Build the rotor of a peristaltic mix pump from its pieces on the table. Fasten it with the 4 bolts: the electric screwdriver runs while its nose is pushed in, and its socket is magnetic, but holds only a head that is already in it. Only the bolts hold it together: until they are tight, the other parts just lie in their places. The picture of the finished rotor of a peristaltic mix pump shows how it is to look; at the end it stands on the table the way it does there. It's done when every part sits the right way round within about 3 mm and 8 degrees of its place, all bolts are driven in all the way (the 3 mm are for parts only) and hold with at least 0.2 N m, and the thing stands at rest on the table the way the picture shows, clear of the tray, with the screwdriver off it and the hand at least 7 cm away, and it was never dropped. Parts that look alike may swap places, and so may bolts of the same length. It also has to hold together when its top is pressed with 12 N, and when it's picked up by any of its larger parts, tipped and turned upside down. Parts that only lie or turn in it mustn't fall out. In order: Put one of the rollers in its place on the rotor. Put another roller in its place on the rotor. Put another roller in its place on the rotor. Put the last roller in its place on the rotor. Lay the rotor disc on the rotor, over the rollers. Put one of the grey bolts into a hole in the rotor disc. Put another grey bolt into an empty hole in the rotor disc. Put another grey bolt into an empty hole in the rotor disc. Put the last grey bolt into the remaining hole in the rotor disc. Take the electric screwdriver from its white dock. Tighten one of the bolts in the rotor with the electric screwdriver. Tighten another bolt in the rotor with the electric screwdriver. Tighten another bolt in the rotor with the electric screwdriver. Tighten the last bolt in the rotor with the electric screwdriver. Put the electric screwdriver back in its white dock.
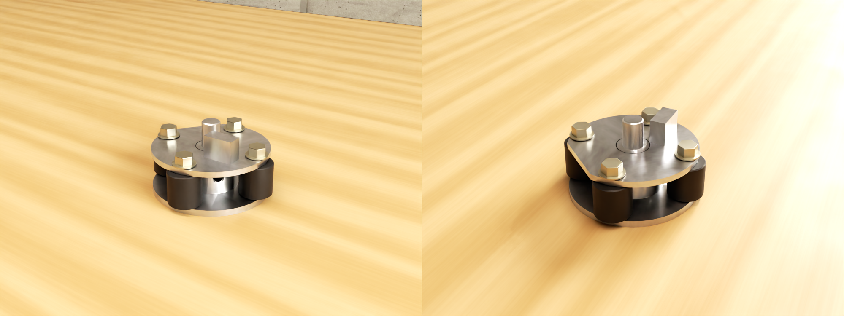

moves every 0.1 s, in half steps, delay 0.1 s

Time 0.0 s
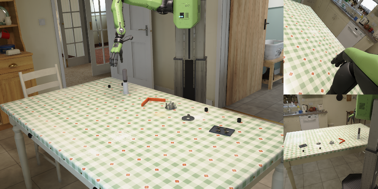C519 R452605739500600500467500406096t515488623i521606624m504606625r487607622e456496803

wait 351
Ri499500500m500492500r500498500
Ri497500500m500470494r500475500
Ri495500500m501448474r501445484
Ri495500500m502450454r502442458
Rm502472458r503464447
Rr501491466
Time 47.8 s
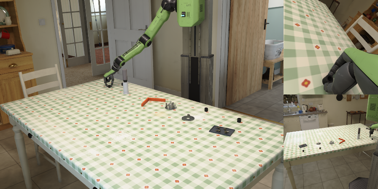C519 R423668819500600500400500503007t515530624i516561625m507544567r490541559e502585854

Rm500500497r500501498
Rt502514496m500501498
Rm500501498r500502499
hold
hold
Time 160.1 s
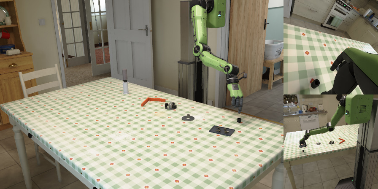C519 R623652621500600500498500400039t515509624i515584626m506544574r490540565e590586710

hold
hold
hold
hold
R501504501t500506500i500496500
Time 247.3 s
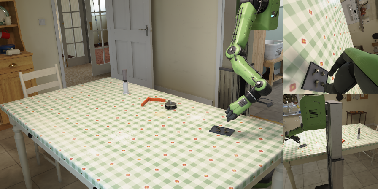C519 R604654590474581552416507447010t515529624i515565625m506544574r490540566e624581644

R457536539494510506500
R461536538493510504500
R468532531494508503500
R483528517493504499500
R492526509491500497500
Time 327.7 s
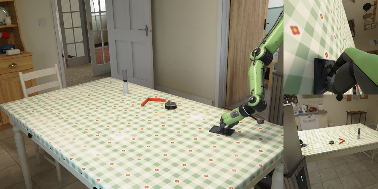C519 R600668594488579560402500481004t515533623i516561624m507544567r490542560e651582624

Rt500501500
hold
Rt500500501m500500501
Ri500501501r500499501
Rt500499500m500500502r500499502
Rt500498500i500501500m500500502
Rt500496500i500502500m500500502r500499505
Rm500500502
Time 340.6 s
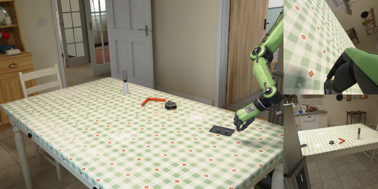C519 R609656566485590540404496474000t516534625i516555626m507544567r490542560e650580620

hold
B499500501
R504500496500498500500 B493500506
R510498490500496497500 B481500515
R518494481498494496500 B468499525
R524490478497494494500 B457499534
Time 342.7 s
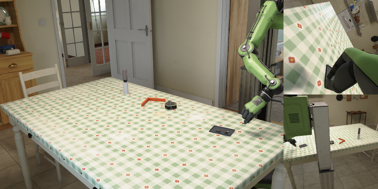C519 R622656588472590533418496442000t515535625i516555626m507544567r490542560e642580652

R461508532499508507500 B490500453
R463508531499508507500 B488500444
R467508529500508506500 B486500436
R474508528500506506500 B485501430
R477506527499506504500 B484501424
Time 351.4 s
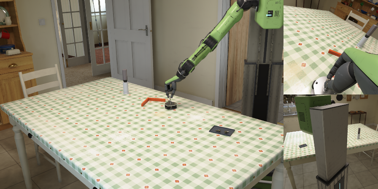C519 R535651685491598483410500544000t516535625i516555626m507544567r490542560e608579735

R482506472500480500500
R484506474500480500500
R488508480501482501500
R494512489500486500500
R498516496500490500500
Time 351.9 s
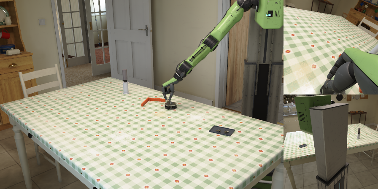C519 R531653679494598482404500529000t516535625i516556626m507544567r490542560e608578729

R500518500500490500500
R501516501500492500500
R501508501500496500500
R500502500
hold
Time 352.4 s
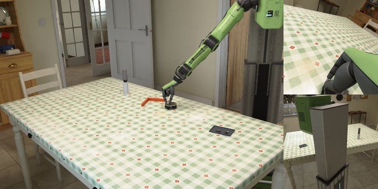C519 R532657679495598482403500523000t516535625i516556626m507544567r490542560e608578727

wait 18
R500504500500498500500
R501506499500496500500
R501504499
R500502500500498500500
R499502499
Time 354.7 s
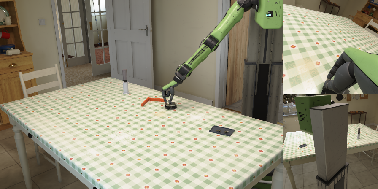C519 R532658679496598482402500521000t516535625i516556626m507544567r490542560e608578726

Ri501495499
hold
R499500501t500506498
Ri501494498
R503500500500498500500
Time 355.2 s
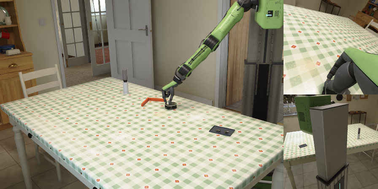C519 R531658679496598482402500521000t516536624i516556626m507544567r490542560e608577725

hold
R503502500
hold
R500500497
hold
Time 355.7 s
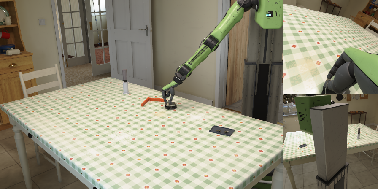C519 R532658679496598482402500520000t515535624i516556626m507544567r490542560e608578726

hold
R500500500499500501500
R499500501496504502500
R500498506489508503500
R502500507485510505500
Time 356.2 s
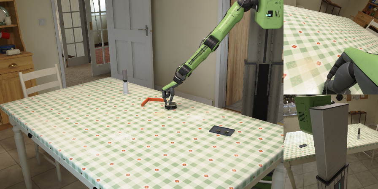C519 R531658679496598480402500521000t515535624i516556626m507544567r490542560e608578725

R503500508482508505500
R502500507480504506500
R503502508479500508500
R503502508478498506500
R503502508479496505500
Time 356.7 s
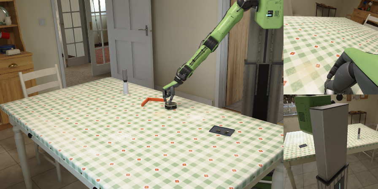C519 R532658680490593464404499526000t515535624i516556626m507544567r490542560e610580735

R502502507482492505500
R502502507482490505500
R500502508482490505500
R499502507483492503500
R500502506489494503500
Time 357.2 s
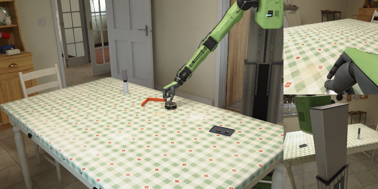C519 R532659682489584447402499519000t515535624i516556626m507544567r490542560e610581742

hold
hold
hold
hold
hold
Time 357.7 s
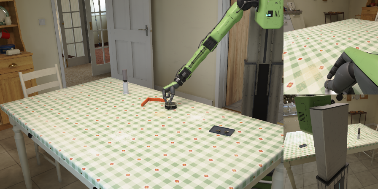C519 R532659682490581443401499517000t515536624i516556626m507544567r490542560e610581743

hold
hold
hold
hold
hold
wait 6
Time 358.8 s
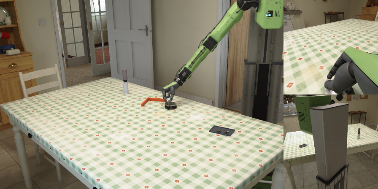C519 R532659682490581443401499517000t515536624i516556626m507544567r490542560e610581743

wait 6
R500500500
R500504500500500500500
R501506501t501506498
R501508501
R500506500t501506499
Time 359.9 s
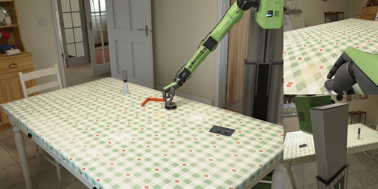C519 R532660682490581443401499517000t515536624i516556626m507544567r490542560e610581742

R500506500500498500500
R500504500
R501504501500500500500
Rt500503499i500497499
Rt499500500i500499500
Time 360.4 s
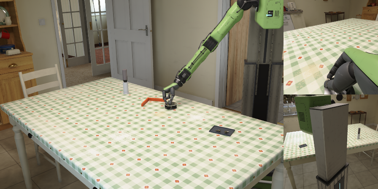C519 R532661682490581443401499516000t516535625i516556626m507544567r490542560e610581741

Rt500499500i500501500
Rt500497500i500503500
Rt500496500i500504500
Rt499496500i499504500
hold
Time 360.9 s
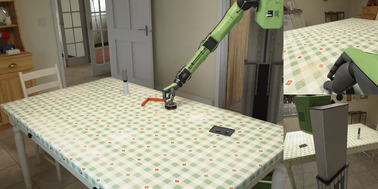C519 R532661682490581443401499516004t516532625i516559626m507544567r490542560e611581741

Rt499500500i499503500m500500502r500499502
Ri500502500m500501503r500499504
Rt500502500i500501500m500501504r500499505
Rm500500502
Rt500501499m499500502
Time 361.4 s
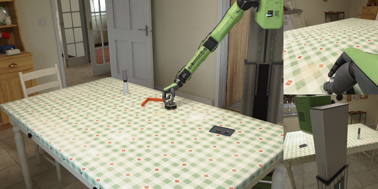C519 R532661682490581443401499516007t516531625i516562626m507544571r490541565e611581741

Rm499500502r500500501
hold
Rm500500502
hold
Rm500499501
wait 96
R500496500
R500484500500496503500
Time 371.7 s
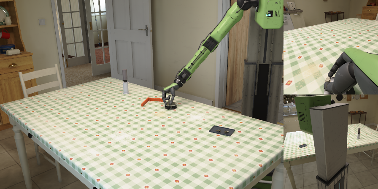C519 R532661682490581443401499516006t516532624i516562626m506543574r490541566e611581741

R499472501503492506500t499497500i499502499
R497464506507490507500
R498464514513488510500i500502500
R495476526523490511500
R492488534530492509500
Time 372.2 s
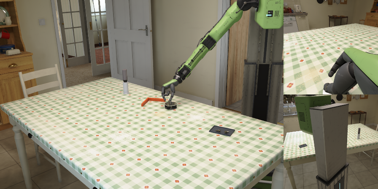C519 R531654684489584446401493509009t515529624i515563625m506544574r490541566e609579749

R494492538533492509500
R497496538533492509500
R497498541533492506500
R500498541533492506500
R501500542534494505500
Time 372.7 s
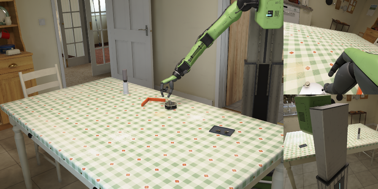C519 R530652695485595472401484498010t515529624i516564625m506544574r490541566e606576756

R501500542535494503500
R505502544535494503500
R507504545534492502500
R508504546535494501500
R508502546534494499500
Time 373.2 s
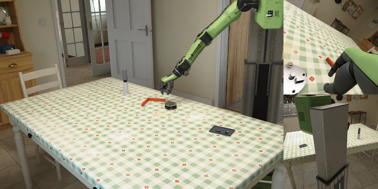C519 R530653708482598503403483486010t515529624i516564625m506544574r490541566e605574760

R510502545534494499500
R510502548535494498500
R513498548535494498500
R513496548534494496500
R513496548532494495500
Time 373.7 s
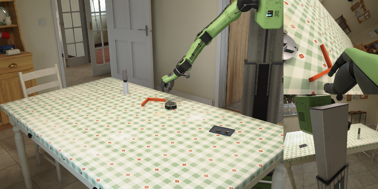C519 R533653722482593533404490476010t515529624i516564625m506544574r490541566e605573763

R511496541530494495500
R509496531523496497500
R506498520514498497500
hold
R501500501
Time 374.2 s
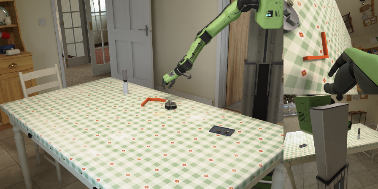C519 R535651733483583553405500470010t515529624i516564625m506544574r490541566e605572765

R500500500500500500500
hold
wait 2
R501498496 B501500506
R502496483499498499500 B504500516
R503496462500494497500 B506500529
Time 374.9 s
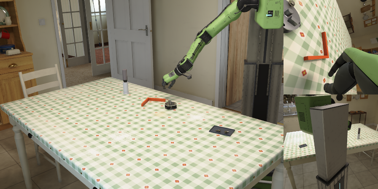C519 R535651731483583553405500469010t515529624i516564625m506544574r490541566e605572764

R506494445500490494500 B509500540
R508494442498490496500 B511500550
R511494447498490496500 B513501558
R514494453498490496500 B514501566
R515494459498492496500 B516501571
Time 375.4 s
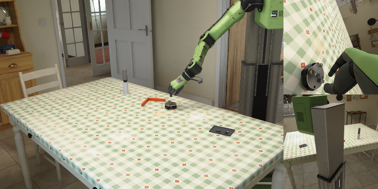C519 R546650675472585545419504442010t515529624i516564625m506544574r490541566e605575729

R512496467500494497500 B517501575
R511496474500494497500 B518501578
R512498481 B517501580
R508498491 B517501579
B517501575
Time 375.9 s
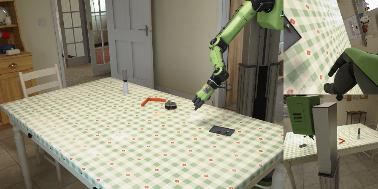C519 R573649621461585535439506421010t515529624i516564625m506544574r490541566e613576695

R496498507 B516501571
R490500513499502501500 B514501565
R482502519500504503500 B513501557
R475502526500506503500 B511501547
R468504531499508504500 B508501537
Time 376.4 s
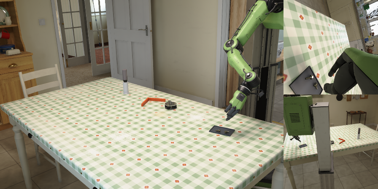C519 R603649586453585526458505409010t515529624i516564625m506544574r490541566e627576665

R460504534499510504500 B505501525
R454504537499510504500 B503500513
R454506539497510503500
R461506535497510503500
R472502523
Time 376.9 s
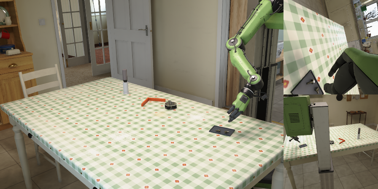C519 R602651586451583525456501410010t515529624i516564625m506544574r490541566e628573659

R486502512500504503500
R494500506
hold
R500500500
hold
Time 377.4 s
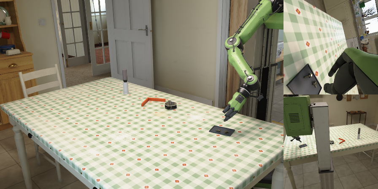C519 R599651589450583527454501411010t515529624i516564625m506544574r490541566e626572661

hold
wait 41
R499500501
R492512503499500499500
R483526506497500494500
R475538509496500493500
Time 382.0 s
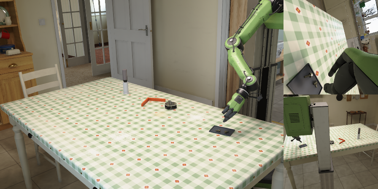C519 R598653589451583526454501411010t515529624i516564625m506544574r490541566e627572661

R469544509496498490500
R473540508494498492500
R483530506496500493500
R492522506497500494500
R496518504497500494500
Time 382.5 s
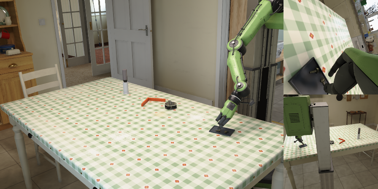C519 R592664591458588523454501411010t515529624i516564625m506544574r490541566e630575660

R499516501497500494500
R500514500497500494500
R500508500
hold
hold
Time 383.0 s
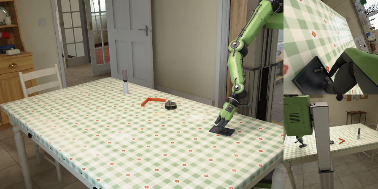C519 R591667591461590521454500411009t515529624i515563625m506544574r490541566e632577659

hold
R500502500i499501500
Ri499502500
hold
hold
R500500500501500501500
R500498500
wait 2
Ri500499500
